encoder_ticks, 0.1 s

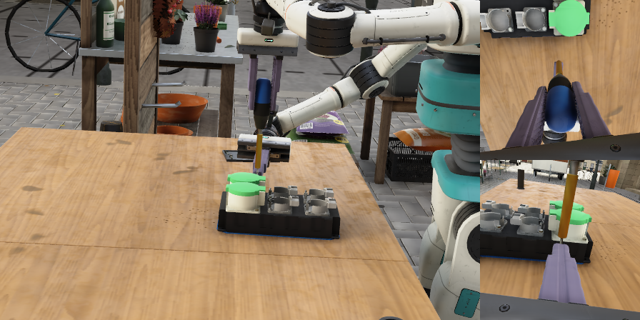R joints 38 22 -59 53 137 -62 69, 486 20 825, 0 98 -19, 100 0 0, 0. L joints 83 20 -77 89 84 -94 -10, 485 36 995, 3 -11 -99, 98 21 0, 36. Torso joints 409. Base. Camera 337 1789 1363, 10 -96 -27, -99 -12 6
2476,2296,1374,2649,3610,1348,2836,0,2993,2278,1169,3061,3006,980,1930,36,409,0,0,2048

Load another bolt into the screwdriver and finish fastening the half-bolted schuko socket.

2476,2296,1374,2649,3610,1348,2836,0,3000,2269,1177,3053,3007,975,1987,26,409,0,0,2048
